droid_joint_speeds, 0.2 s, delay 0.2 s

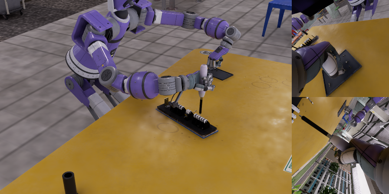R joints 94 36 -32 55 -56 58 18, 755 -215 204, 94 35 -5, -35 94 -5, 0, tips 35 65 102, 20 40 65, 5 39 65, -10 38 58. L joints 107 50 -75 64 115 -95 -105, 527 292 19, 0 -1 -100, 46 89 0, 2, tips 18 -35 106, 18 -59 108, 6 -44 74, -10 -40 66. Torso joints 295. Base. Camera 1275 -1522 905, -49 73 -48, 84 54 -3

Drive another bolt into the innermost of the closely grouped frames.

[-0.01, -0.01, 0.00, -0.02, 0.01, 0.01, -0.03, 1.00, 0.000, 0.000, 0.000, 0.000, 0.000, 0.000, 0.000, 0.000, 0.000, 0.000, 0.000, 0.000, 0.00, 0.00, 0.00, 0.00, 0.00, 0.00, 0.00, 0.99, 0.000, 0.000, 0.000, 0.000, 0.000, 0.000, 0.000, 0.000, 0.000, 0.000, 0.000, 0.000, 0.000, 0.000, 0.000, 0.00]
